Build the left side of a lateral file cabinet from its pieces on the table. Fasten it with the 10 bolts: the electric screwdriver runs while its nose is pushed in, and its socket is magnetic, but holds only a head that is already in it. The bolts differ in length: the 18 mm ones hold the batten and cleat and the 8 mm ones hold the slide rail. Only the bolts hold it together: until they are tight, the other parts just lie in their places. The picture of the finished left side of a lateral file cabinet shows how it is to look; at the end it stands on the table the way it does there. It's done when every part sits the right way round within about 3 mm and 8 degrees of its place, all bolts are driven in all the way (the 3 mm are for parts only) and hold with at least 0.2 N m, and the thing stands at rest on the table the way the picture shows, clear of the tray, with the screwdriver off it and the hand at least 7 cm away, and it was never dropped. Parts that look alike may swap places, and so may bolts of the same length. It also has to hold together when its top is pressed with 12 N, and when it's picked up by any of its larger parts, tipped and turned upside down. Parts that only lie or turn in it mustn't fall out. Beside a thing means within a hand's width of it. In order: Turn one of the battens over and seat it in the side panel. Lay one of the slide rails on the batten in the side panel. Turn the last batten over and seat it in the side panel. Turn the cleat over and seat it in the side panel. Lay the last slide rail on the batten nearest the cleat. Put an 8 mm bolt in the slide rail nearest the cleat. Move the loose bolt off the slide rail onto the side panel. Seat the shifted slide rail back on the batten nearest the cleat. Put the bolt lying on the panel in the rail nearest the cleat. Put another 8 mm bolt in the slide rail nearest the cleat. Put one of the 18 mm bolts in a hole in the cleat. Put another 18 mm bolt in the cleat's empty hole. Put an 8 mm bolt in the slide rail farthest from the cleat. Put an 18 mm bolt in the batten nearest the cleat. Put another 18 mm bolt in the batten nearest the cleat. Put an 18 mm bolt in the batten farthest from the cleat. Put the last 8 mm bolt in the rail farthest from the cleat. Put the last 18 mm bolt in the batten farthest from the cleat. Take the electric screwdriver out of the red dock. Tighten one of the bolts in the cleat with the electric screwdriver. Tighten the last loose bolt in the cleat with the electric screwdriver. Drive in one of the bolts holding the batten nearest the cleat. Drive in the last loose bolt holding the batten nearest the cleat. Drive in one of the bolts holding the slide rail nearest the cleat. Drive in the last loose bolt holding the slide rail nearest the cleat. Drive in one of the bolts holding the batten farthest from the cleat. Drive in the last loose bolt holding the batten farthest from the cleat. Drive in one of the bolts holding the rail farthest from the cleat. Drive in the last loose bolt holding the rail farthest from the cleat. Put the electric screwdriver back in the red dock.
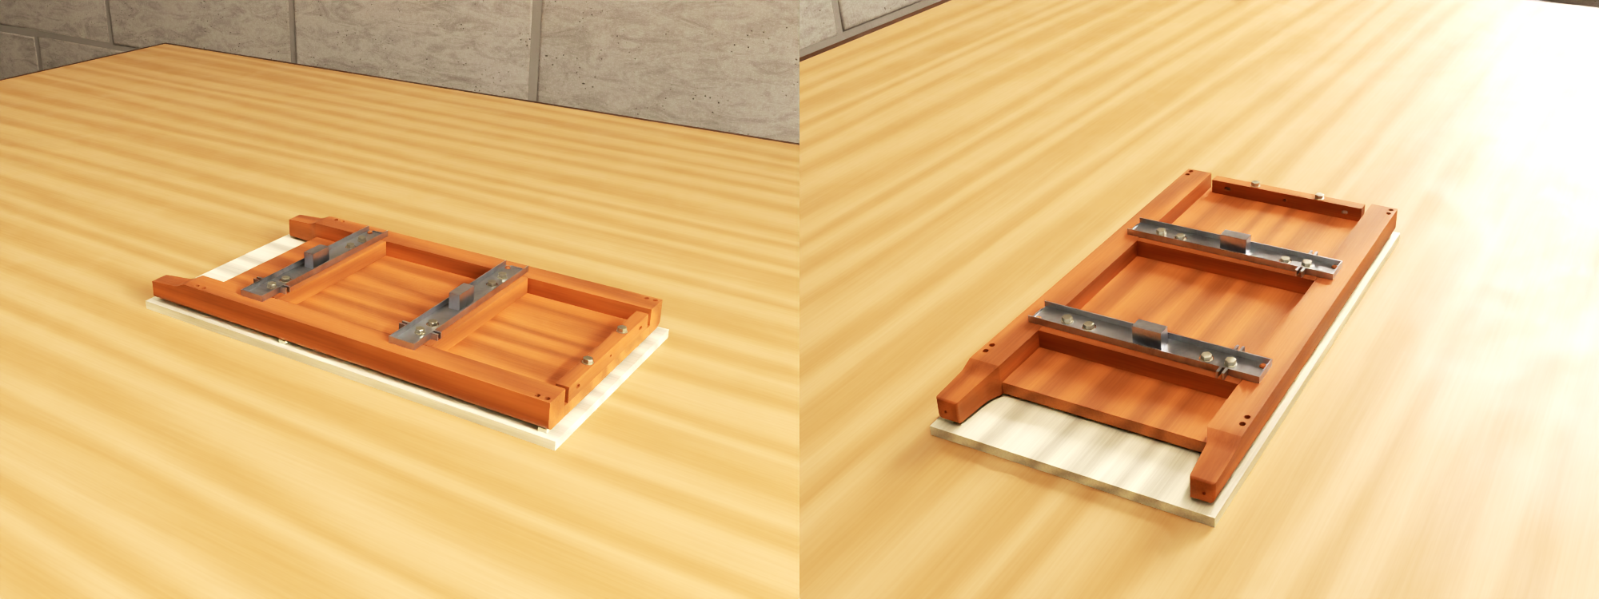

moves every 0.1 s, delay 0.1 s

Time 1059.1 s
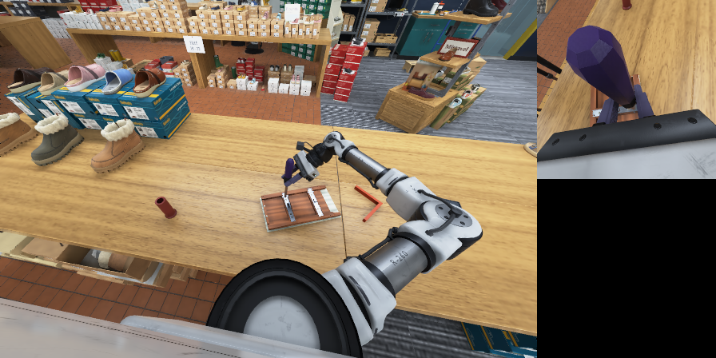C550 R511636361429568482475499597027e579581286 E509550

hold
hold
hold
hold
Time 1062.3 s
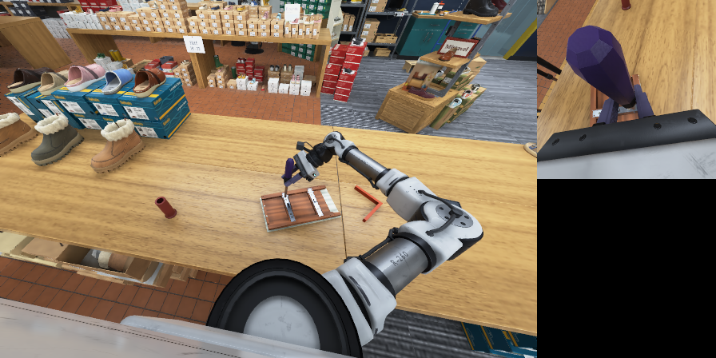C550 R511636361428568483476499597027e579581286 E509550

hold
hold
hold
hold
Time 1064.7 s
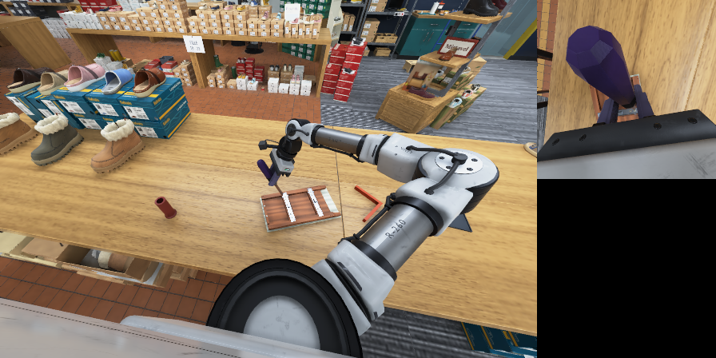C550 R495633359461591487477504597027e571557296 E509550

R463478494498500513500
R462479494498500513500
R462479494498500513500
R461480493498500513500
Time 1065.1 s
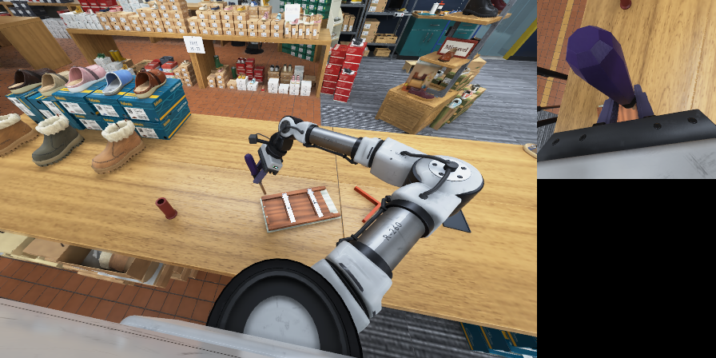C551 R484628355446582484474502597027e576564298 E509550

R460481494499500512500
R459482495499500512500
R457485496499500509500
R454489495499500506500e484507520
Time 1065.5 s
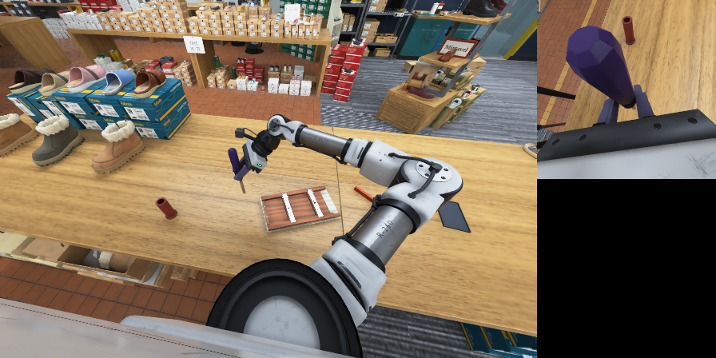C551 R467620353433572482474500597027e574569302 E509550

R450491494499500504500
R448492492
R448491492
R448491492
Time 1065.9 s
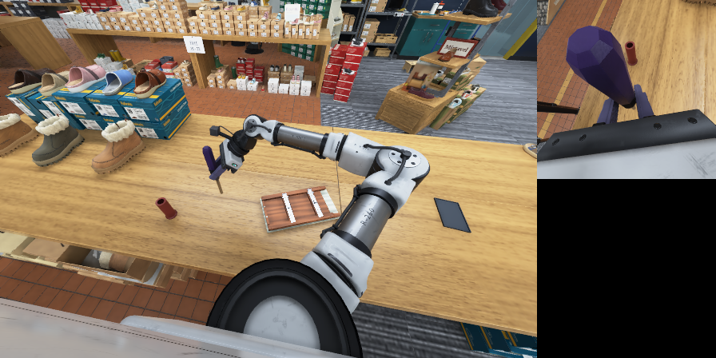C551 R446617350430568481474500597027e566570311 E509550

R448492493
R448492493
R448492493
R448492493e459489520
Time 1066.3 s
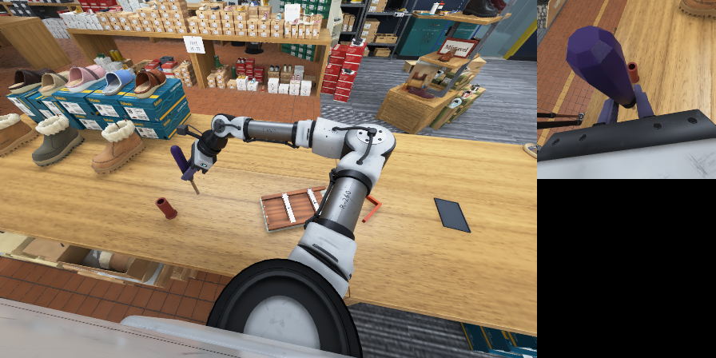C551 R425614346430568481474500597027e551564321 E509550

R448494493
R447496493
R450497493
R456500493e460495512
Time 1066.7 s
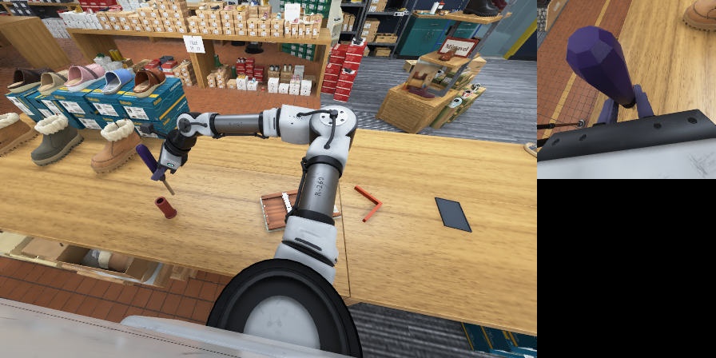C550 R399608345429568482475500597027e529556329 E509550

R467500495
R479500497
R490500500
hold
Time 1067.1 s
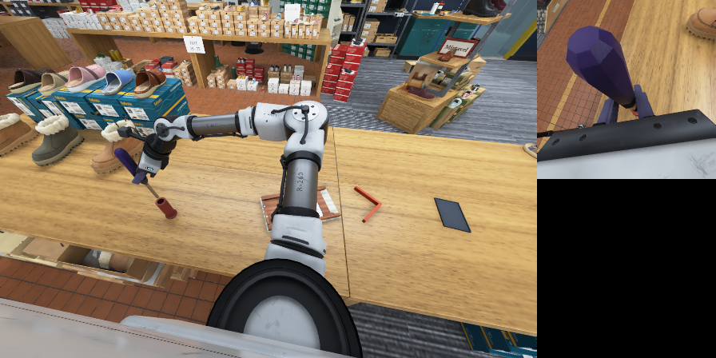C551 R391612341430569481474500597027e520557332 E509550

hold
hold
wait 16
R500502500
R500506499
